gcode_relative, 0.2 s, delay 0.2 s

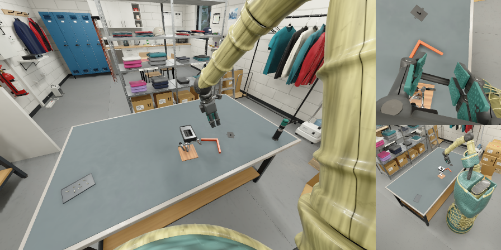R 695 -253 281, 2 -36 -93, -100 -4 0, 52. Base. Head -9 38. Camera 135 -13 711, 78 -12 -62, -15 -99 0

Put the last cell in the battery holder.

G91 G1 X-0.4 Y44.6 Z-10.2 A-2.6 B-0.1 C1.6 S48.6
